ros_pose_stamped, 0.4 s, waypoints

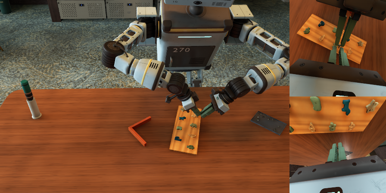R 482 -13 90, 0 55 -83, -100 0 0, 6. L 483 16 82, 0 -66 -75, -100 0 0, 10. Base. Camera 1353 -278 893, -78 1 -63, 2 100 0
right_pose: {position: {x: 0.4815, y: -0.0128, z: 0.0901}, orientation: {x: -0.679, y: 0.676, z: 0.204, w: 0.203}}
right_gripper: {position: 0.0062}
left_pose: {position: {x: 0.4831, y: 0.0165, z: 0.0818}, orientation: {x: 0.663, y: -0.662, z: 0.248, w: 0.248}}
left_gripper: {position: 0.0097}
base: {forward: 0.0000, left: 0.0000, turn_left: 0.000}

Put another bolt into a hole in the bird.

right_pose: {position: {x: 0.4853, y: -0.0229, z: 0.1021}, orientation: {x: -0.679, y: 0.677, z: 0.200, w: 0.200}}
right_gripper: {position: 0.0002}
left_pose: {position: {x: 0.4835, y: 0.0325, z: 0.0818}, orientation: {x: 0.665, y: -0.659, z: 0.248, w: 0.249}}
left_gripper: {position: 0.0098}
base: {forward: 0.0000, left: 0.0001, turn_left: 0.000}
